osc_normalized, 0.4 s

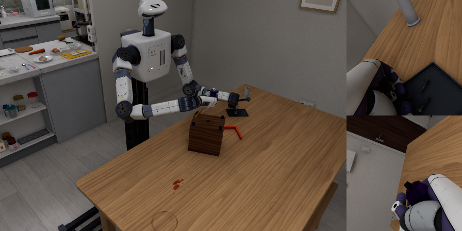R 566 -3 392, -44 89 9, 82 44 -36, 0, tips 35 65 102, 20 37 68, 5 36 68, -9 31 65, -21 30 63. L 453 498 3, 6 20 -98, 60 -79 -13, 5, tips 18 -33 107, 18 -61 108, 6 -44 74, -10 -40 66, -22 -39 60. Base. Camera 1315 -1131 1065, -58 62 -53, 73 69 2

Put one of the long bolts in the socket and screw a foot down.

[0.000, 0.000, 0.000, 0.000, 0.000, 0.000, 1.00, 0.000, 0.000, 0.000, 0.000, 0.000, 0.000, 0.000, 0.000, 0.000, 0.000, 0.000, 0.000, 0.000, 0.000, 0.000, 0.000, -0.002, -0.024, 0.000, 0.000, 0.000, 0.90, -0.006, 0.003, -0.004, 0.000, 0.000, 0.000, 0.000, 0.000, 0.000, 0.000, 0.000, 0.000, 0.000, 0.000, 0.000, 0.000, 0.000, 0.000]
